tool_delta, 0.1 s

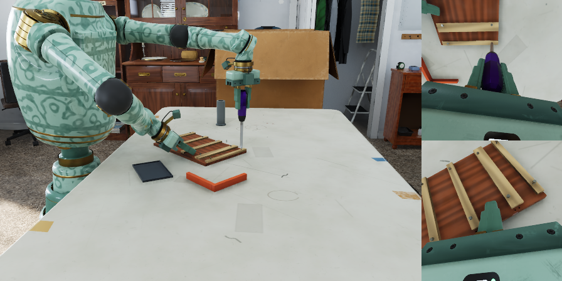R -72 434 1251, 74 60 31, 39 0 -92, 0. L 108 278 1284, -1 100 0, 88 0 47, 27. Base. Camera 458, 0 30 95, 100 1 0

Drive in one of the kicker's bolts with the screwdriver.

R493501503500498500500 L500501502500500500473 B500500500
